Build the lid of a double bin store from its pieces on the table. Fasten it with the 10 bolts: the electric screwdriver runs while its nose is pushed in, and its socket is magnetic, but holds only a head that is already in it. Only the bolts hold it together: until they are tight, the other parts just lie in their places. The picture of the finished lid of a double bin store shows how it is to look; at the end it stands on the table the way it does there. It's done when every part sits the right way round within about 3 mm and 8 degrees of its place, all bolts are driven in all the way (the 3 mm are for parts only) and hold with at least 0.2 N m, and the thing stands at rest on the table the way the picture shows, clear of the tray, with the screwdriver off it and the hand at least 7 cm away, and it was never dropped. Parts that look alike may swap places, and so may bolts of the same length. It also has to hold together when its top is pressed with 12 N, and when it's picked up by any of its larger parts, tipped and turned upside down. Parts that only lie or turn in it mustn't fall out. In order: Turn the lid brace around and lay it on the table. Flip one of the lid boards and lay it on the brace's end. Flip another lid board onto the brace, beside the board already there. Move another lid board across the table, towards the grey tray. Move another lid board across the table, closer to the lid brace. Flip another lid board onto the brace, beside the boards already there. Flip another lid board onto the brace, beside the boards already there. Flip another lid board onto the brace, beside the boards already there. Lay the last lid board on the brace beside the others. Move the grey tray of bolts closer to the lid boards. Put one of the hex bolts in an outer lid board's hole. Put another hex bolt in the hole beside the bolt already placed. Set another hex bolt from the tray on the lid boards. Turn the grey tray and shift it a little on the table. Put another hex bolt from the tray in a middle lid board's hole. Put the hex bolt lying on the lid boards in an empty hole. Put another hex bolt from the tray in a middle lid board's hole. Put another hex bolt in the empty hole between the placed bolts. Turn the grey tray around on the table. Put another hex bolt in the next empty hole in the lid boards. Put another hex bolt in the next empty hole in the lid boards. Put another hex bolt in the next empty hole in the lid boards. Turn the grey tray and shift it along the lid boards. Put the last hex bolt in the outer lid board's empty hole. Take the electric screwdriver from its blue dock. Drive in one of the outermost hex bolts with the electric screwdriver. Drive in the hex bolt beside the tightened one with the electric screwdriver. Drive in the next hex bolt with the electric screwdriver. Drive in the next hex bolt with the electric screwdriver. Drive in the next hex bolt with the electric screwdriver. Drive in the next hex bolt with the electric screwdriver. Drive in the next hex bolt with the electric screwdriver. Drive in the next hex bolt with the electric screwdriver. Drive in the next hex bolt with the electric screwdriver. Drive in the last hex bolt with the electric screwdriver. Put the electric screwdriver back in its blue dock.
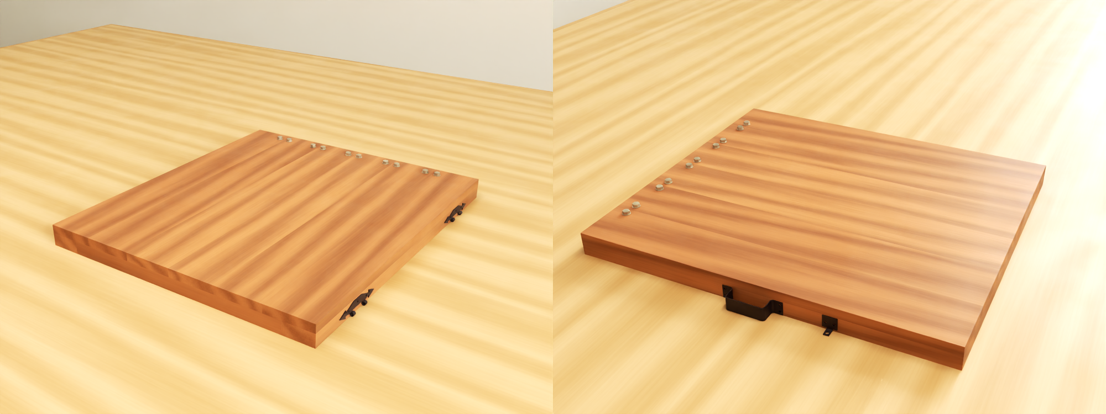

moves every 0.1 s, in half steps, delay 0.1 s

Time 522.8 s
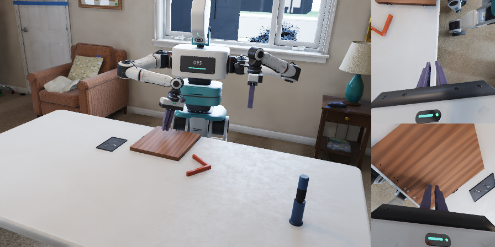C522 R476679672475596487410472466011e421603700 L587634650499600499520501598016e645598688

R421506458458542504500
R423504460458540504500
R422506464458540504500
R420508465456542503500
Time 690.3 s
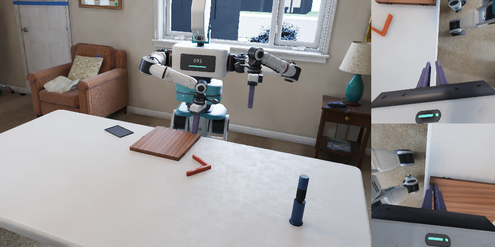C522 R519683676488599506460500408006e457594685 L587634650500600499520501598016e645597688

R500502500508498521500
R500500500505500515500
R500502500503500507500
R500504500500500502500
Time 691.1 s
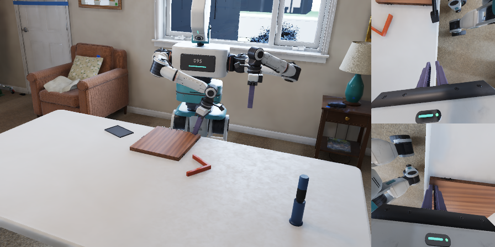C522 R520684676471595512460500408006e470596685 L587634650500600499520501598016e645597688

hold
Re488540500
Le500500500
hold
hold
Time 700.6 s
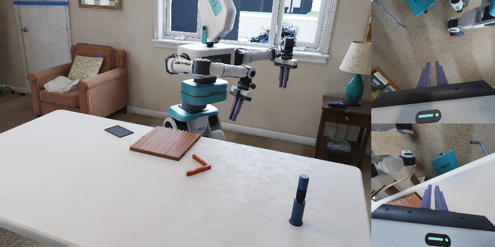C522 R572662676474595482557500418011e527586648 L654634753500600499427501569016e654597823

R497500497 L500500494 B500500574
R493500496500502500500 L500500492500502500500 B500500570
R492500494 L501500486500504500500 B500500566
R489500493500504500500 L502500483500504500500 B500500561
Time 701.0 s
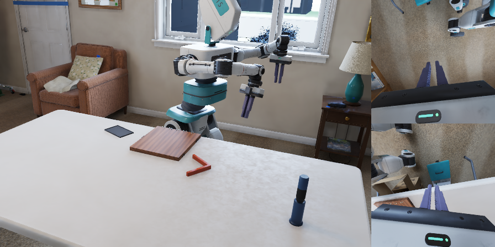C522 R590662688479595477574500432011e552585650 L653634781500600499414501551016e638597849

R489500491 L503500483502504499500 B500500556
R489500490500504500500 L503500482502504499500 B500500550
R490500487500506500500 L505500481500504500500 B500500544
R488500486500506500500 L507500478500506500500 B500500538
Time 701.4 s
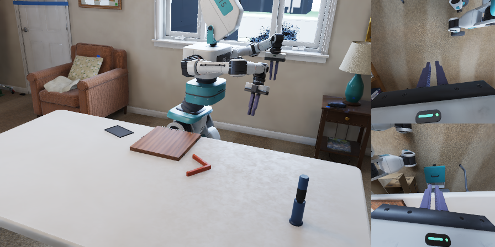C522 R600662698483595474583500444011e570585654 L649634799501600500407501538016e624597863

R487500486500506500500 L507500477500506500500 B500500531
R487500486500506500500 L508500474500506500500 B500500524
R487500484500506500500 L509500475500506500500 B500500517
R487500484500506500500 L509500475500506500500 B500500510
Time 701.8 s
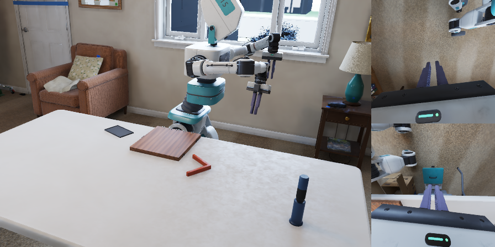C522 R603662702484595473586500448011e578585655 L647634806501600500405501532016e618598868

R487500484500506500500 L510500475500506500500
R488500485500506500500 L508500476500506500500
R491500488 L506500481500504500500
R495500493500502500500 L503500490500502500500
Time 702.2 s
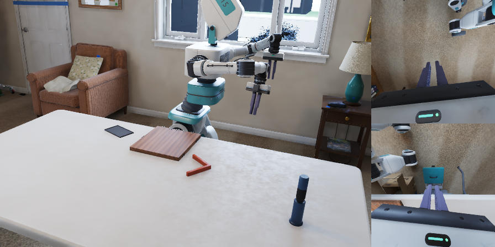C522 R602662700484595473584499446011e577585653 L648634802501600500406501535016e621598865

L501500497
hold
hold
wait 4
B504500500
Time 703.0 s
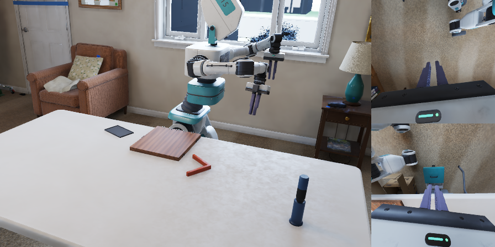C522 R601662699483595474584499445011e576585652 L649634801501600500407501536016e622598864

B513500500
B525500499
B536500499
R501502497 L503502497 B546500499
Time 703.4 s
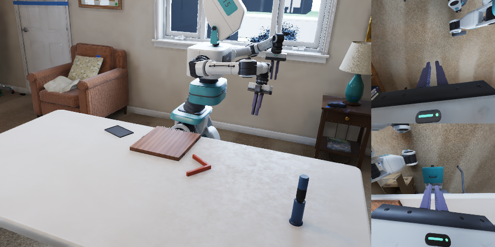C522 R608662696484595473584499445011e585585648 L655634798501600499407501536016e631598860

B554500499
B559500499
B563500498
B564500498
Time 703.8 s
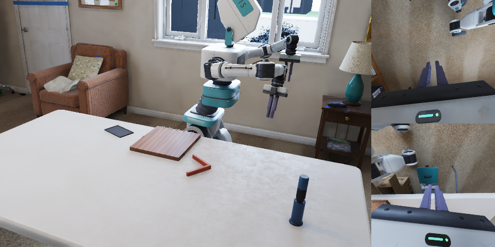C522 R630662686483595474583499445011e609585638 L679634788501600500407501536016e655598850

B562500499
B559500499
B554500499
B546500499
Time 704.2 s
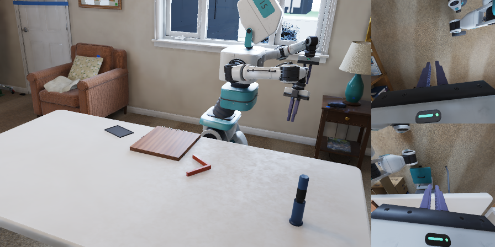C522 R653662677483595474583500445011e628585630 L701634779500600500407501537016e675598842

B537500499
B526500499
B515500499
R499498503 L497498503
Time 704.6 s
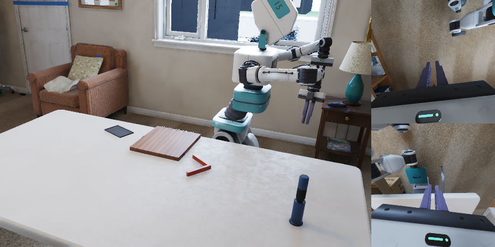C522 R669662670483595474583500444011e643585624 L718635772500600500407500537016e691598835

hold
hold
hold
hold
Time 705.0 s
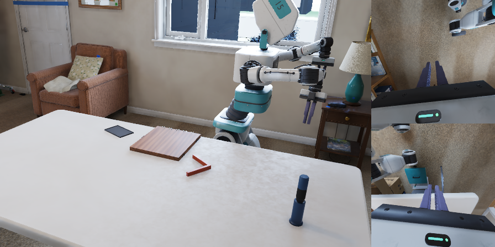C522 R669662670483595474583499444011e644585623 L718634772501600500407501537016e692598835

hold
L500500500
hold
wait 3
E492498
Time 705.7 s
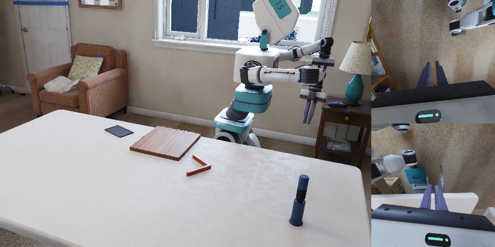C522 R670662670483595474583499444011e644585623 L718634771501600500407501537016e692598835

E472494
E441487
E409480
E381474
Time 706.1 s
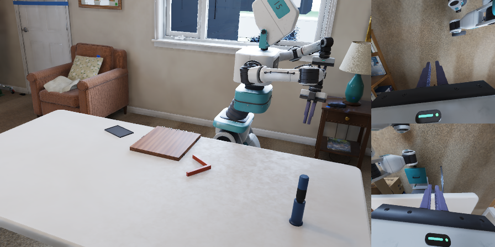C522 R670662670483595474583499444011e644585623 L718634771501600500407501537016e692598835

E361470
E350468
E350468
E361470
